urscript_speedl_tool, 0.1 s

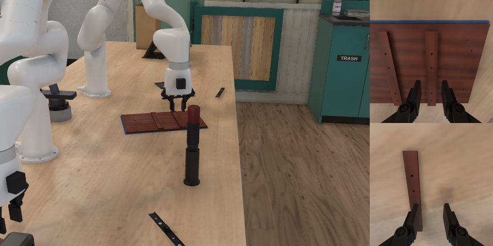R -387 542 776, 0 100 0, 39 0 92, 40. L -16 524 1514, 0 100 0, 97 0 24, 34. Camera 593, 1 37 93, 100 -2 0

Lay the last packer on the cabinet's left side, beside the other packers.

speedl(in_tool([0.014, -0.093, 0.047, 0.00, 0.00, 0.00]), a=5) # right
rq_move(140) # right
speedl(in_tool([-0.001, -0.004, -0.030, 0.00, 0.00, 0.00]), a=5) # left
rq_move(157) # left
